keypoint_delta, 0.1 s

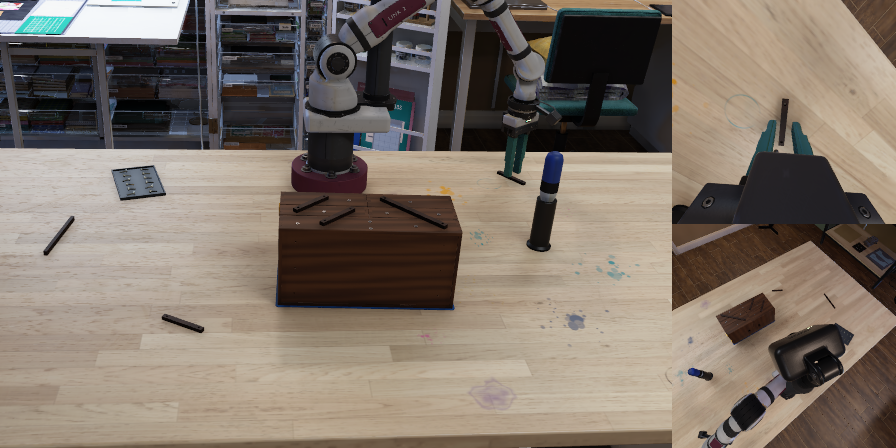R 445 784 1740, 0 100 0, 77 0 64, 22. Camera 808, 2 48 88, 100 -4 0

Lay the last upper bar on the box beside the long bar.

R499508499
